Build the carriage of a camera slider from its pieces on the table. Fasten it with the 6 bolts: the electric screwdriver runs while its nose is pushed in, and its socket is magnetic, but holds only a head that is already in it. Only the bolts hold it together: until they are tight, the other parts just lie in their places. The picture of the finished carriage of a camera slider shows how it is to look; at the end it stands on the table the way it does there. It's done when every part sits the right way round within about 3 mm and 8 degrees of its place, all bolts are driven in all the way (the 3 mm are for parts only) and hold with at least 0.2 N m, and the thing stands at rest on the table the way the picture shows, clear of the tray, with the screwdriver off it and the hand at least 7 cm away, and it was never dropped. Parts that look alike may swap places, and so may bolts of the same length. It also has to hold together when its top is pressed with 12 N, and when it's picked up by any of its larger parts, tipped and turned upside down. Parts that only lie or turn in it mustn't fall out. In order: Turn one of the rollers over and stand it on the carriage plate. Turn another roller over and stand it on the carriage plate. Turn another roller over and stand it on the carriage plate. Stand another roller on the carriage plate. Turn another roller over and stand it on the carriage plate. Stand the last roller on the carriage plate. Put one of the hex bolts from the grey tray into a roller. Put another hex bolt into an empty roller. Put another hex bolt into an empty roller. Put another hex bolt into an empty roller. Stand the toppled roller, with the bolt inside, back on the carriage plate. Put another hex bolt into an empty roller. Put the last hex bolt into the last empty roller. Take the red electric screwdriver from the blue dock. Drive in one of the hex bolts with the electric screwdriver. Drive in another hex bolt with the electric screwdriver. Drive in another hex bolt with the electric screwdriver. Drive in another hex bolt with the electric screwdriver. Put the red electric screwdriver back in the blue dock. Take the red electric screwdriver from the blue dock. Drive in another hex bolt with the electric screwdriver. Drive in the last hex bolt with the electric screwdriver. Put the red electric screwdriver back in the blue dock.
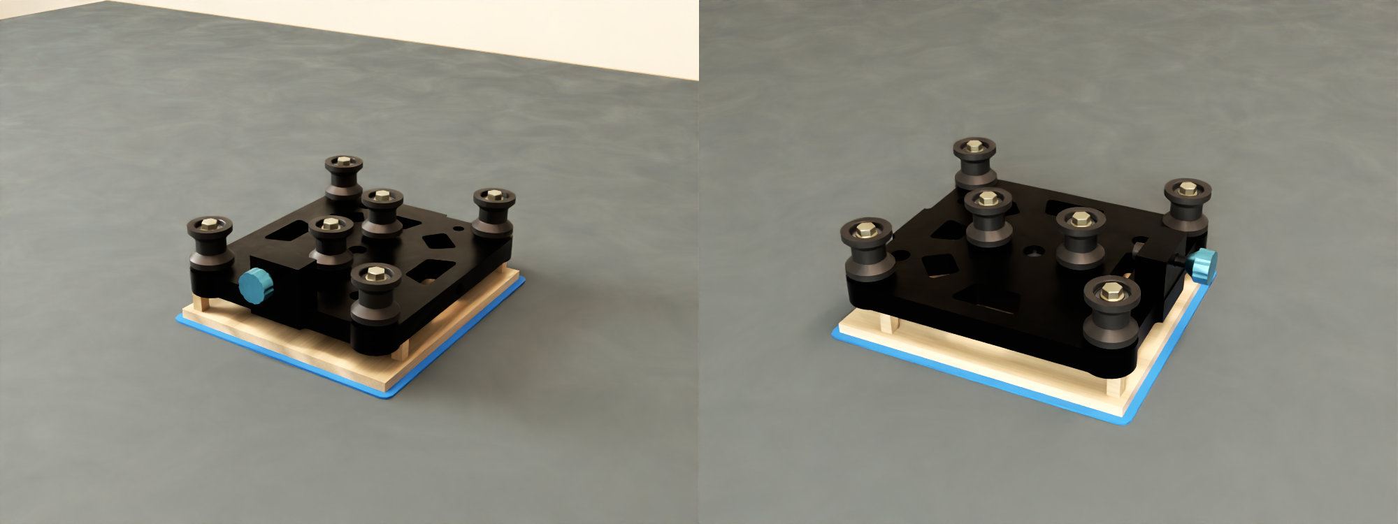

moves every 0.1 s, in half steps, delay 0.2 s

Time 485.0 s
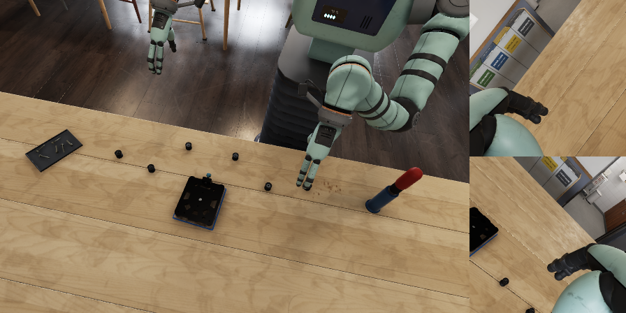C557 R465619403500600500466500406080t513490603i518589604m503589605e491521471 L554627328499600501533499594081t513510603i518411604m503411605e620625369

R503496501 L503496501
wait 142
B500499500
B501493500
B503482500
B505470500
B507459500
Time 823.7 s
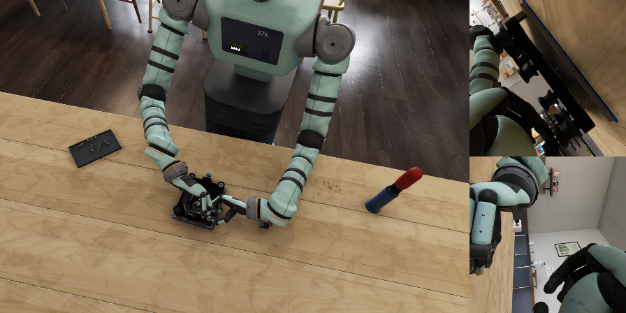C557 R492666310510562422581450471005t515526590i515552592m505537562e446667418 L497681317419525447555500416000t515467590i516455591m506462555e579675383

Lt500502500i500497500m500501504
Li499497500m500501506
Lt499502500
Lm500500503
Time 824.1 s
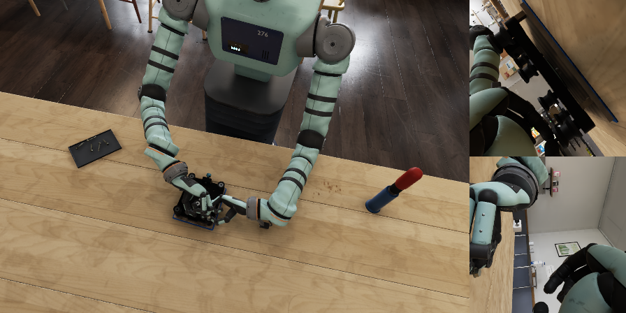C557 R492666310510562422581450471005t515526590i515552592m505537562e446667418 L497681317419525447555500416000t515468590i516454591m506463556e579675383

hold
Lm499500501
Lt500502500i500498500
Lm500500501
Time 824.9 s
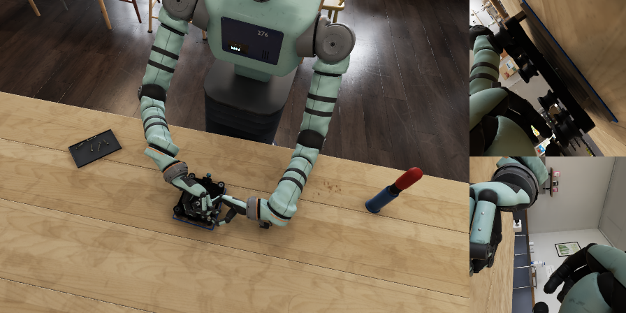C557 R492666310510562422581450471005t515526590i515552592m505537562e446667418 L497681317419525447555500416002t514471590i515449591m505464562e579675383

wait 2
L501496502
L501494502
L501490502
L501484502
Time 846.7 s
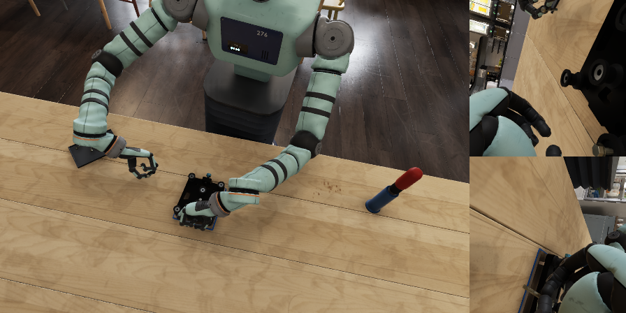C557 R453679345529573438586509551000t515534590i516545591m505538555e413648430 L486680308479589460597515482005t514473590i515447591m505464562e569662369

R543482464472510479500 L494500496516488502500e493484488
R544482461472510481500 L499498498510492502500
R546482461475512482500 L502498499505496502500e504488490
R547482463476512484500
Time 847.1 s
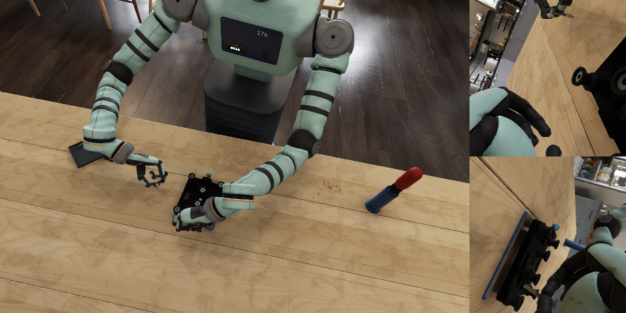C557 R462675335535552422590503543000t515534590i516545591m505538555e420656429 L484682306483595474598517499005t514473590i515447591m505464562e566658366

R543486464477512488500
R537494469481510491500
R529500477483508492500
R520510487490506496500
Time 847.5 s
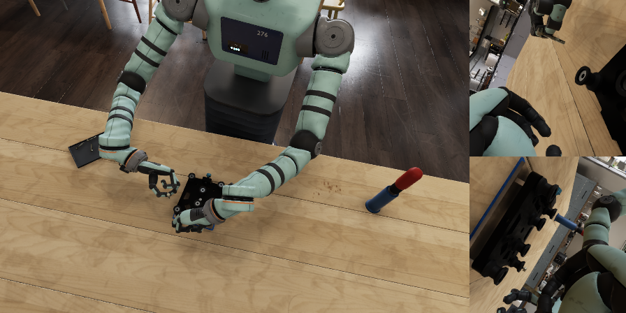C557 R472671326533533412594500535000t515534590i516545591m505538555e429663427 L484682306483596476598518501005t514473590i515447591m505464562e567656365

R511516495495504498500
R504516500
R503514501
R503508501
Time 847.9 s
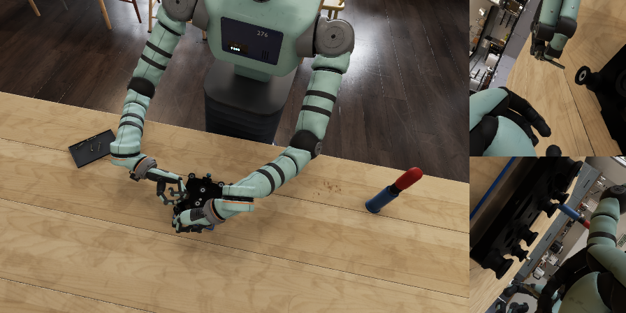C557 R476673322531525408595499531000t515534590i516545591m505538555e436667426 L484682306483596476598518501005t514473590i515447591m505464562e567656365

R501502502
hold
hold
hold
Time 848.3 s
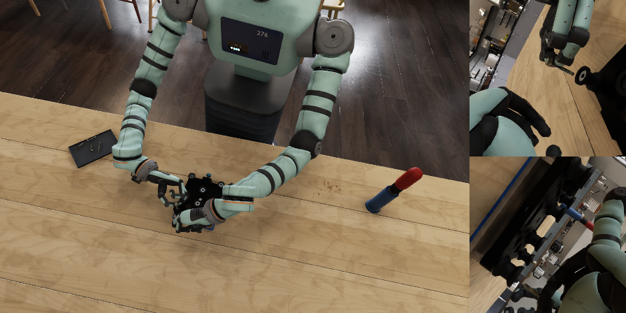C557 R476676322530524408595499531000t515534590i516545591m505538555e437668426 L484682306483596476598518501005t514473590i515447591m505464562e567656365

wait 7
Rt501502499
hold
hold
hold
hold
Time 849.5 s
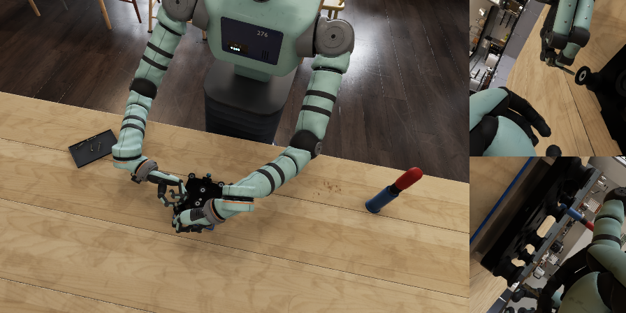C557 R476676322530524408595499531000t515534590i516545591m505538555e437668426 L484682306483595476598518501005t514473590i515447591m505464562e567657365

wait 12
Rt500502499
hold
hold
hold
R502498504
R502500504501500497500
R502502504502500495500
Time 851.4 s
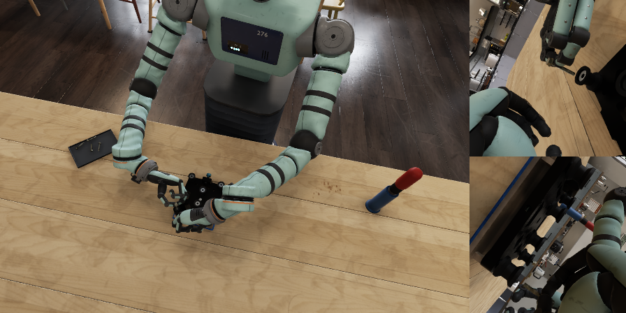C557 R476676322530524408595499531000t515534590i516545591m505538555e437668426 L484682306483595476598518501005t514473590i515447591m505464562e567657365

R500504504502500495500
R499504503
R499502503
R501500502
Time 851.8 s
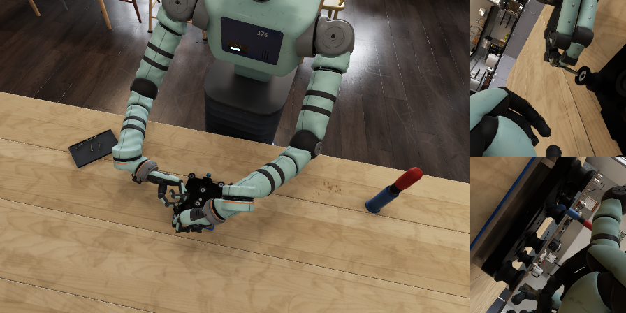C557 R476677322531525408595495531000t515534590i516545591m505538555e438668426 L484682306483595476598518501005t514473590i515447591m505464562e567657365

hold
hold
hold
R501496502
hold
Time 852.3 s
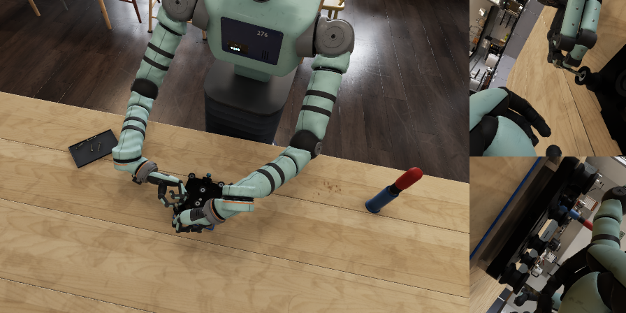C557 R476678322531525408595495531000t515534590i516545591m505538555e438669426 L484682306483595476598518501005t514473590i515447591m505464562e567656365

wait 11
Rt499501500
hold
hold
hold
hold
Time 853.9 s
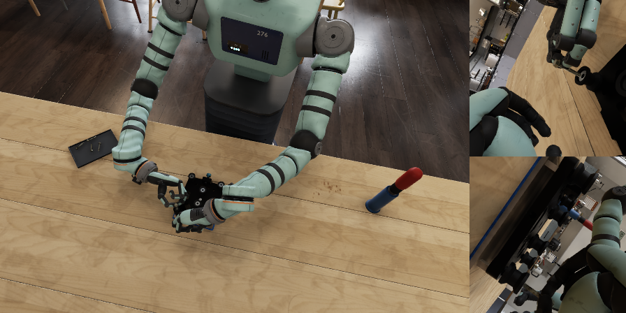C557 R476678322531525408595495531000t515534590i516545591m505538555e438669427 L484682306483595476598518501005t514473590i515447591m505464562e567657365

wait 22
Rt500502500
hold
R502498504
R502500504
R501502502t500501499
R501502502
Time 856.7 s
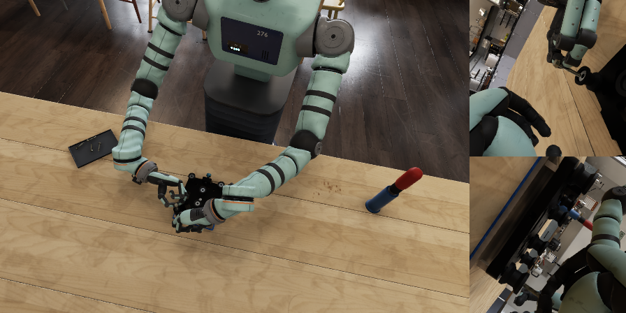C557 R476678322531525408595495531000t515535590i516546591m505538555e438669427 L484682306483595476598518501005t514473590i515447591m505464562e567656365

R503500501
R503500501
hold
hold
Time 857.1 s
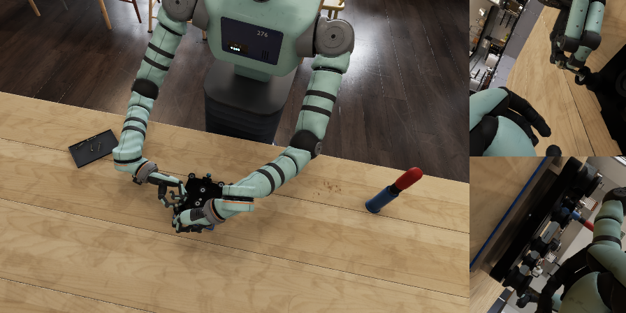C557 R476679322531525408595495531000t515534590i516545591m505538555e438669427 L484682306483595476598518501005t514473590i515447591m505464562e567657365

hold
hold
hold
hold
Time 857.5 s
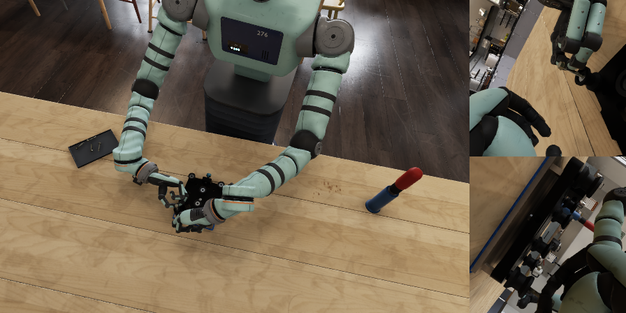C557 R476679322531525408595495531000t515534590i516545591m505538555e438669427 L484682306483595476598518501005t514473590i515447591m505464562e567656365

hold
R501498502
R502500504
R502502504
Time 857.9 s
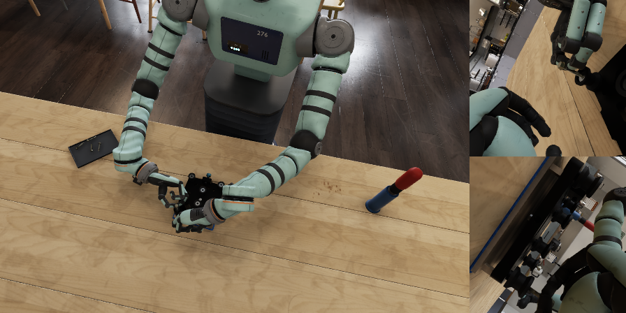C557 R476679322531525408595495531000t515534590i516545591m505538555e438669427 L484682306483595476598518501005t514473590i515447591m505464562e567656365

R501504502
R501506502
R501504502
R503500501
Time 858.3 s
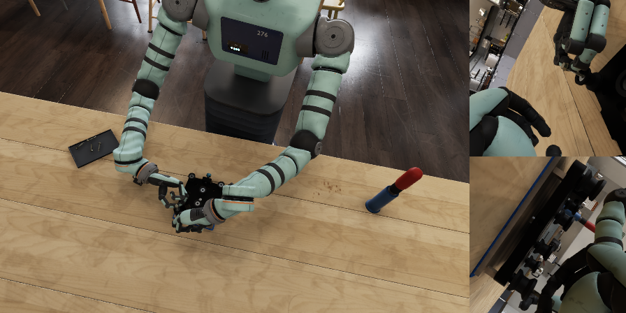C557 R476680323531525408595495531000t515534590i516545591m505538555e439669427 L484682306483595476598518501005t514473590i515447591m505464562e567656365

R503498501
R501498502
hold
hold
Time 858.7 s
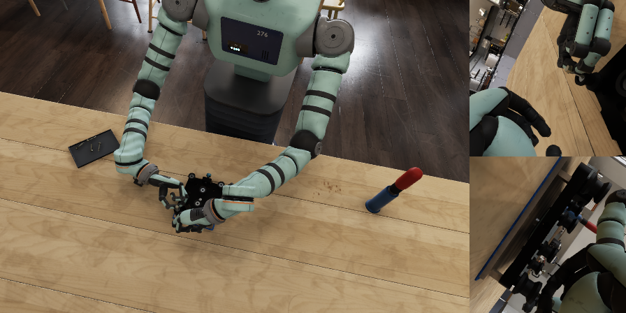C557 R476681322531525408595495531000t515534590i516545591m505538555e439670427 L484682306483595476598518501005t514473590i515447591m505464562e567656365

hold
hold
hold
Ri500498499m500499501
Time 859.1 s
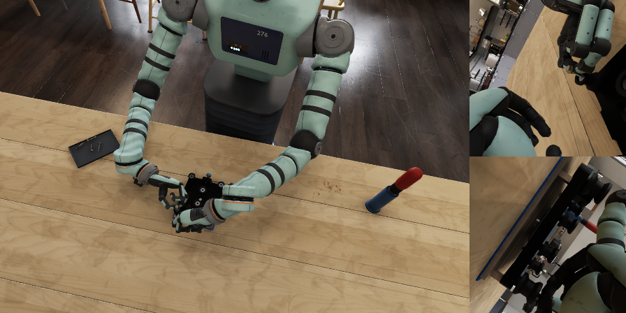C557 R476682322531525408595495531000t515534590i516545591m505538555e439670427 L484682306483595476598518501005t514473590i515447591m505464562e567656365

Rt500501500i500499499
Rt500501500i500499500m500501500
Rt500499500i500501500m500501499
hold
hold
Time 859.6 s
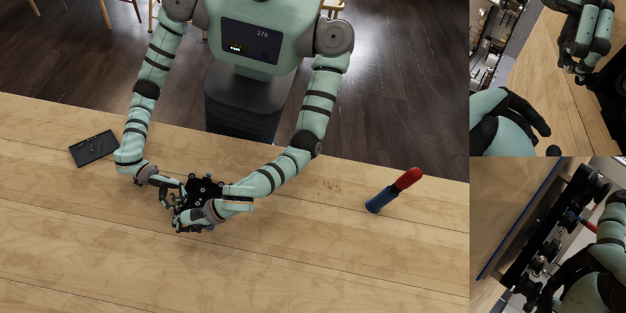C557 R476682322531525408595495531000t515534590i516546591m505537556e439670427 L484682306483595476598518501005t514473590i515447591m505464562e567656365

Rt500499500m500500501
Rt500497500i500502500m500500502
Rm500499505
Ri499502500
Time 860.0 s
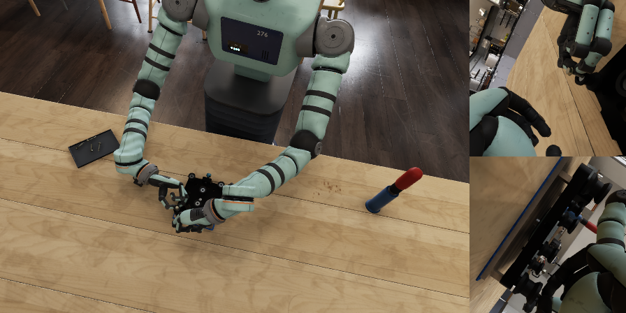C557 R476682322531525408595495531000t514533590i516546591m505538555e439670427 L484682306483595476598518501005t514473590i515447591m505464562e567656365

Rm500500502
Rm500500502
hold
Rm500500502
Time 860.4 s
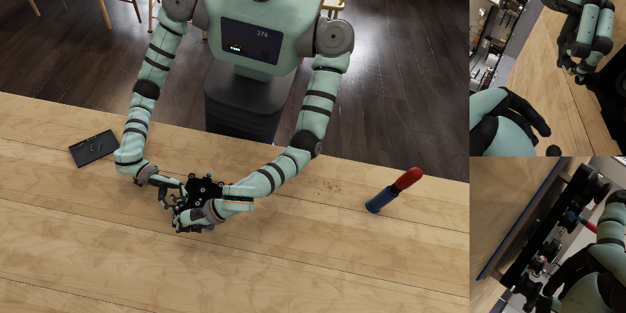C557 R476682322531525408595495531000t514531590i515549591m505537560e439670427 L484682306483595476598518501005t514473590i515447591m505464562e567656365

Rm500500502
Rt500497500i500502500
hold
hold
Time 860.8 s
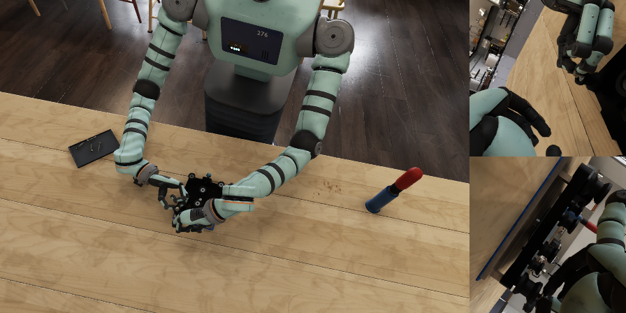C557 R476682322531525408595495531000t514530590i515549591m505537562e439670427 L484682306483595476598518501005t514473590i515447591m505464562e567656365

hold
Rt500498500i499502500
hold
Ri500501500
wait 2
R501494502
R501488502
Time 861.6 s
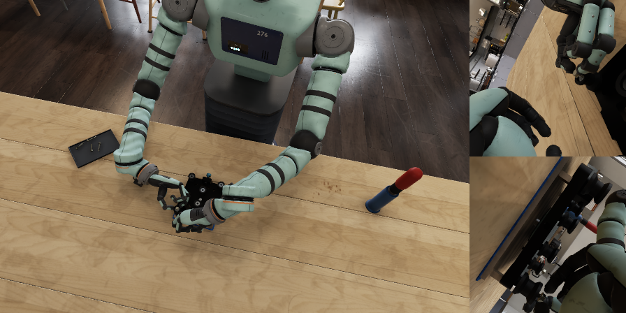C557 R476682322531525408595495531006t514526590i515552591m505537562e439670427 L484682306483595476598518501005t514473590i515447591m505464562e567656365

R502480504
R503474503
R503468501
R501468502
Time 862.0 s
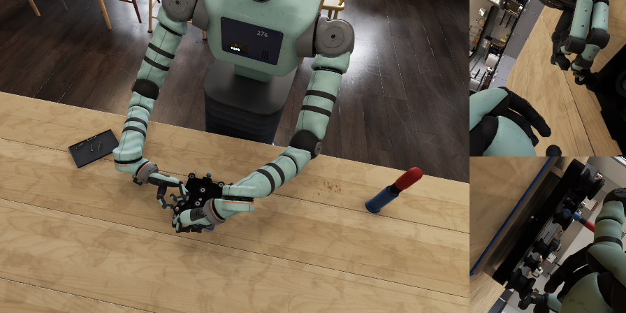C557 R476679323531525408595495531006t514526590i515552591m505537562e439669427 L484682306483595476598518501005t514473590i515447591m505464562e567657365

R501476502
R501484502
hold
hold
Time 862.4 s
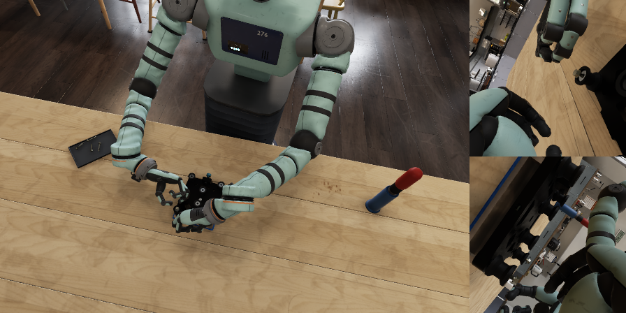C557 R476674323531525408595495531006t514526590i515552591m505537562e437668427 L484682306483595476598518501005t514473590i515447591m505464562e567656365

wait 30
R501496502502502499500
R500496504502504499500
R495498509503508501500t500502500i500498500
R490498513506514504500t501510496i501491496m500500498
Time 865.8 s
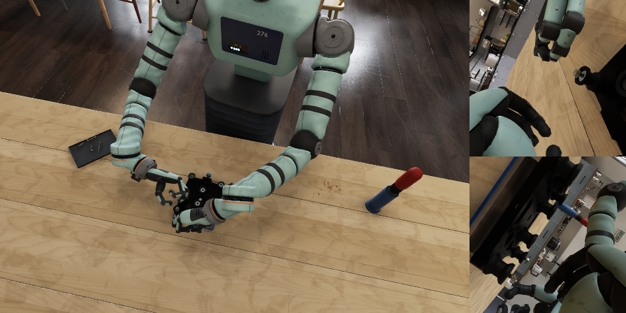C557 R476674323531525408595495531006t514526590i515552591m505537562e436668427 L484682306483595476598518501005t514473590i515447591m505464562e567657365

R486498519510522504500t502518491i503484491m500500497
R483496522512528503500t503520488i504482488e471498534
R481496526514532503500t500495503i499506504m500500502
R479496526515534500500m500500502
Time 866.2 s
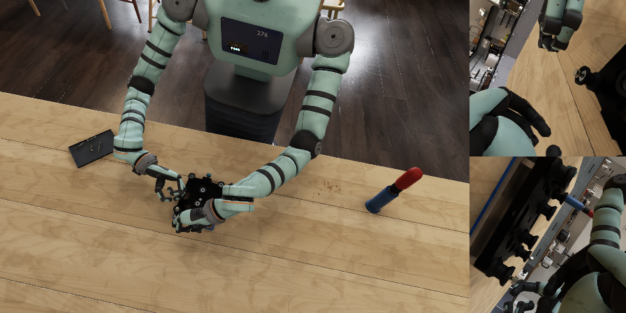C557 R473674325520530407598495520000t515535587i516544588m505537561e434669431 L484682306483595476598518501005t514473590i515447591m505464562e567657365

R479498526515532500500t500494503
R478498525515532500500m500500501
R479498522514534498500e516520522
R479498522514534498500
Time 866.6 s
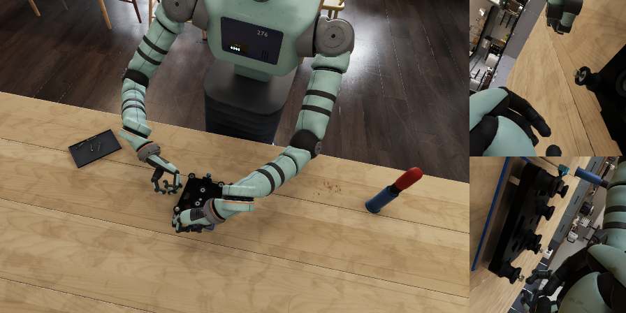C557 R467674330497541409600496495000t515531590i516549591m505537562e428668439 L484682306483595476598518501005t514473590i515447591m505464562e567656365

R477498523515534496500
R475498524515534496500
R477498523515534496500
R477498523515534494500e541524504
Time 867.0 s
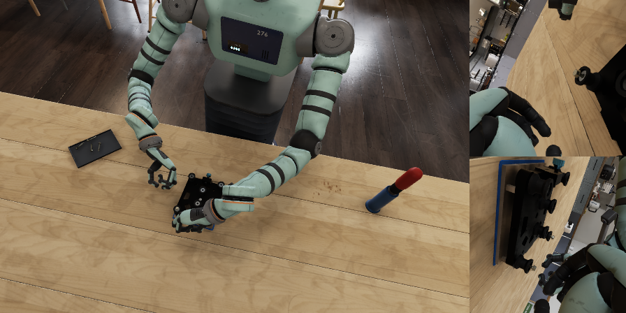C557 R462675334478550416596496473001t515529590i515550592m505537563e431673444 L484682306483596476598518501005t514473590i515447591m505464562e567656365

R477496523512534493500
R477498523512534493500
R477498523514534492500
R476498521514534492500
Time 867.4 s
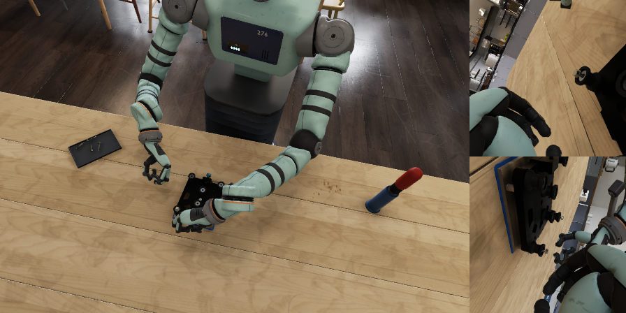C557 R455675340459561432584496446001t515529590i515550592m505537563e439678446 L484682306483596476598518501005t514473590i515447591m505464562e567656365

R476500521511534491500
R477500523511534489500
R477498523511534489500
R475498522511534489500
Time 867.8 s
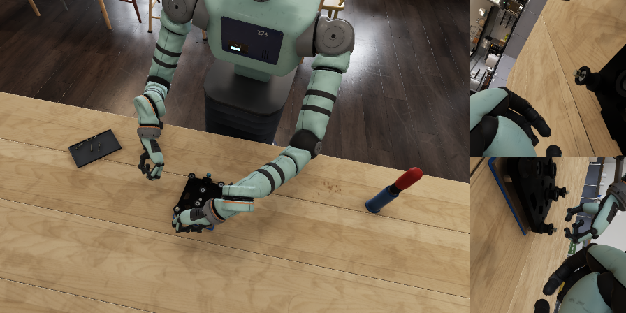C557 R449676345449570450567497426001t515529590i515550592m505537563e446680446 L484682306483596476598518501005t514473590i515447591m505464562e567656365

R476498521510534487500e511502489
R475498522508534488500e498498490
R475498522508534488500e492496492
R475498522505534487500
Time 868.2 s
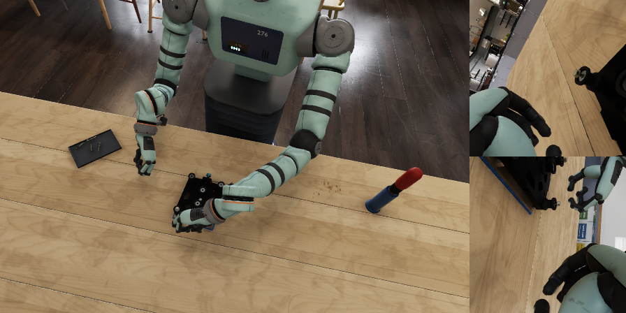C557 R443677350446578470546497411001t515529590i515550592m505537563e451682444 L484682306483595476598518501005t514473590i515447591m505464562e567656365

R475498522504534485500e503498492
R475498524504534485500e493496494
R473498523503534486500
R471498523503534486500e499498494
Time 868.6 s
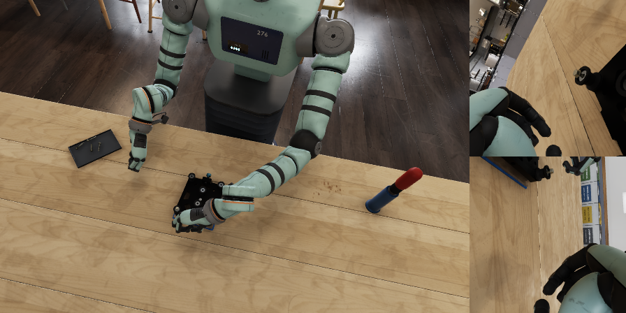C557 R437677355449585487521498402001t515529590i515550592m505537563e451682443 L484682306483595476598518501005t514473590i515447591m505464562e567656365

R473498524503534486500e491498495
R471498523500534485500e488496498
R473498523498532486500e493498499
R472498525498534486500e499500498
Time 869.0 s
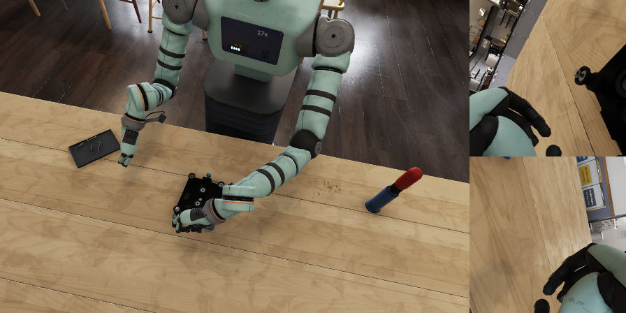C557 R431678361457590501495499400001t515529590i515550592m505537563e450681443 L484682306483596476598518501005t514473590i515447591m505464562e567656365

R472498525496534486500e494498501
R473498523496534486500
R473500524496534486500e507502497
R473500524495532487500e495500504
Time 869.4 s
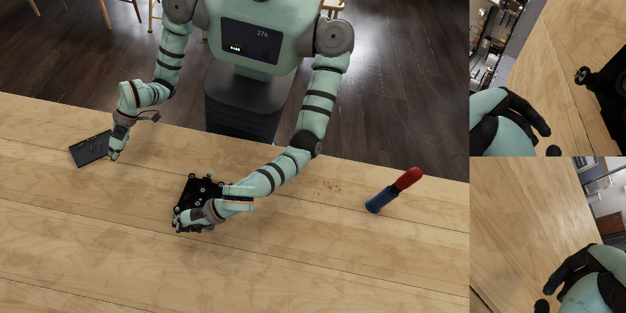C557 R424678366469595509470499405001t515529590i515550592m505537563e449681443 L484682306483595476598518501005t514473590i515447591m505464562e567656365

R470498526493534488500e490500507
R471498528493534488500
R472500527492534486500e491500510
R472500525491534489500
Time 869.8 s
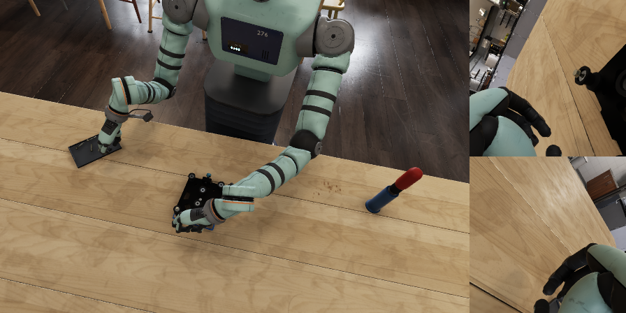C557 R418679372482598511446500416001t515529590i515550592m505537563e449681444 L484682306483595476598518501005t514473590i515447591m505464562e567656365

R472500525489534489500
R472500527489534489500e504504505
R474498526490532491500e488500514
R472498527488532492500
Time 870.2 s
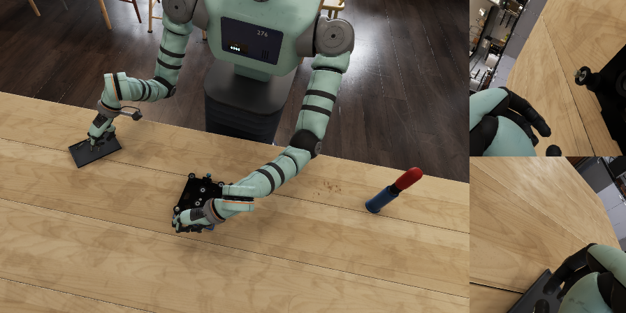C557 R412680377494600506426500432001t515529590i515550592m505537563e450682446 L484682306483595476598518501005t514473590i515447591m505464562e567656365

R472498527488534492500e501502508
R474500526488534492500
R477500523487530495500e492500517
R483498520490526498500e484500520
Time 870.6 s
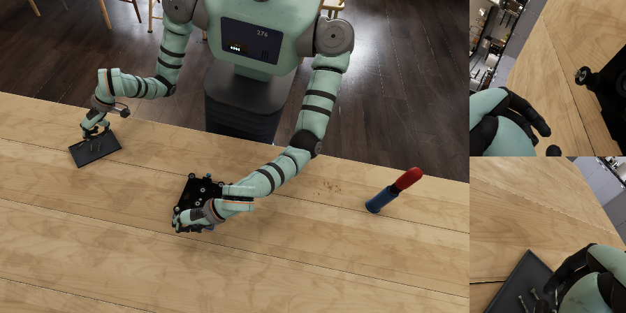C557 R406680383502600498412501453001t515529590i515550592m505537563e449682448 L484682306483595476598518501005t514473590i515447591m505464562e567656365

R487498516493518499500
R493498509496510500500
R498496505497506499500
R501496502500502500500
